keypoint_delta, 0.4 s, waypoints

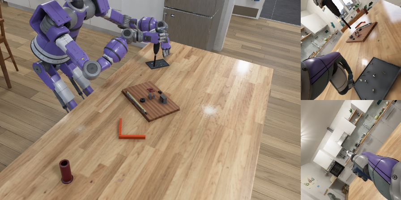R 134 618 1441, 77 -4 63, 63 -3 -77, 0, tips 66 95 80, 22 46 83, 5 43 81, -11 41 79. L 171 896 1641, 15 98 -10, -15 13 98, 0, tips 18 -39 106, 19 -51 108, 7 -45 62, -10 -43 56. Base. Camera 1717, 5 62 79, 100 -8 0

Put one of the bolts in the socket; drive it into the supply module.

R530494559488501512490501514t499501500i500500496m500500495r500500496 L477453482541489480529488480t500496498i500504498r500500500 B500500500
